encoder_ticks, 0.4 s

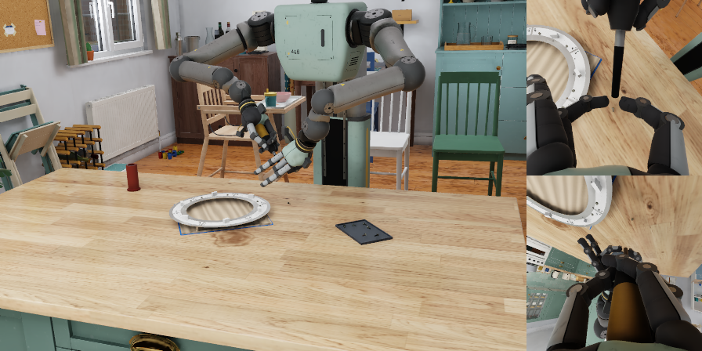R joints 62 41 -83 119 -36 -26 -33, 491 50 179, 34 67 -66, -94 19 -29, 21, tips 0 -3 143, 23 -8 140, 0 36 147, -23 -9 141. L joints 64 43 -79 82 -69 23 106, 499 122 101, -24 -63 -74, -94 35 0, 13, tips 0 16 129, 23 -98 134, 0 -15 131, -23 -97 134. Torso joints 765. Base. Camera 1987 1095 622, -78 -56 -28, -57 82 -4
2750,2513,1105,3404,1640,1754,1669,21,0,-3,143,23,-8,140,0,36,147,-23,-9,141,2771,2532,1154,2983,1266,2309,3256,13,0,16,129,23,-98,134,0,-15,131,-23,-97,134,765,0,0,2048

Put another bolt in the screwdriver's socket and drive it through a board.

2759,2530,1113,3425,1625,1760,1686,6,0,15,132,23,-8,140,0,8,139,-23,-9,141,2771,2533,1154,2983,1266,2309,3256,12,0,16,129,23,-103,129,0,-14,130,-23,-101,131,765,0,0,2048
